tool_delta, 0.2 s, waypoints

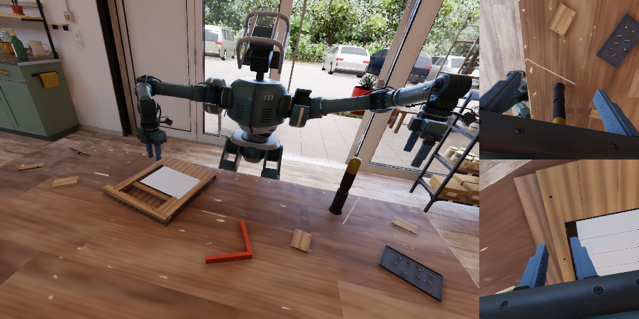R -319 484 796, 0 100 0, 91 0 -42, 32. L 563 288 590, 0 100 0, -41 0 -91, 102. Base. Camera 563, 4 51 86, 100 -8 0

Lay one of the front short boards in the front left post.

R500500500500500500500 L529497504500500452500
